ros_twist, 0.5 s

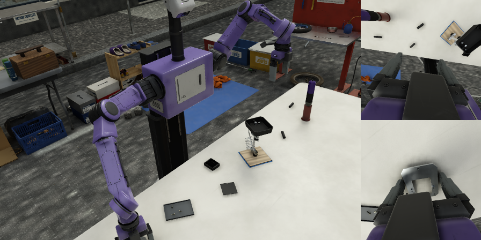R 487 -633 778, 16 -5 -99, -30 -96 0, 94. L 437 278 1101, -1 -1 -100, 0 -100 1, 94. Base. Camera 1079 -856 1700, -65 52 -55, 67 74 -9

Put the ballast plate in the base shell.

right_twist: {linear: {x: 0.001, y: 0.000, z: 0.000}, angular: {x: 0.00, y: 0.00, z: 0.02}}
right_gripper: {position: 0.073}
left_twist: {linear: {x: 0.000, y: 0.000, z: 0.000}, angular: {x: 0.00, y: 0.00, z: 0.00}}
left_gripper: {position: 0.094}
cmd_vel: {linear: {x: 0.000, y: 0.000}, angular: {z: 0.000}}
